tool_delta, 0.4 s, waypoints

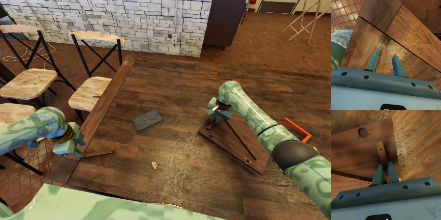R 253 592 386, -1 100 -1, -76 0 65, 14. L -351 552 218, 0 100 0, -17 0 99, 36. Base. Camera 1397, 0 79 61, 100 0 0

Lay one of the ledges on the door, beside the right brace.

R500500500500501500520 L500500500 B500501500
